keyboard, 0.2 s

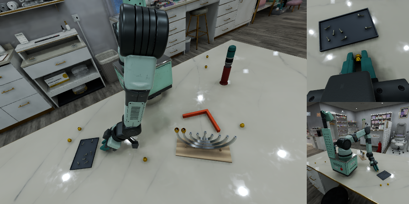R -312 551 327, -75 66 3, 3 0 100, 17. Camera 1330, -10 68 72, 99 15 0

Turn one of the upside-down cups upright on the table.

> a2 r2 s1 l7 x3
